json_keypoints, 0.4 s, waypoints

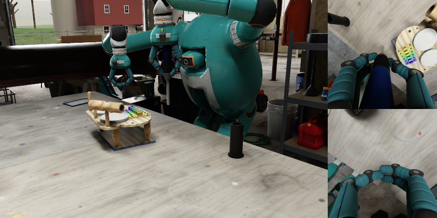R 451 -140 132, 0 0 -100, 70 -71 0, 0, tips 0 -5 128, 12 3 129, -12 4 130. L 506 258 247, -5 0 -100, 69 -72 -4, 17, tips 0 18 145, 12 -18 146, -12 -14 147. Base. Camera 1105 1008 383, -59 -76 -26, -79 62 -3
{"right": {"points": [450.5, -140.4, 251.8, 443.9, -132.7, 131.8, 457.9, -146.9, 131.8], "thumb": [0.0, -5.4, 128.4], "index": [11.5, 3.0, 129.3], "middle": [-11.5, 4.1, 129.9]}, "left": {"points": [511.9, 257.5, 366.5, 518.9, 244.6, 246.0, 493.5, 271.2, 247.3], "thumb": [0.0, 17.6, 144.5], "index": [11.5, -18.3, 145.6], "middle": [-11.5, -14.3, 146.7]}, "base": [0.0, 0.0, 0.000]}

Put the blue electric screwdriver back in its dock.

{"right": {"points": [450.5, -140.8, 252.0, 443.9, -133.2, 132.0, 458.0, -147.4, 132.0], "thumb": [0.0, -5.2, 128.1], "index": [11.5, 3.0, 129.2], "middle": [-11.5, 2.6, 129.0]}, "left": {"points": [446.4, 399.2, 365.4, 447.8, 391.8, 245.1, 432.6, 407.7, 245.9], "thumb": [0.0, -8.3, 130.6], "index": [11.5, 9.8, 131.7], "middle": [-11.5, -0.4, 141.6]}, "base": [0.0, 0.1, 0.000]}
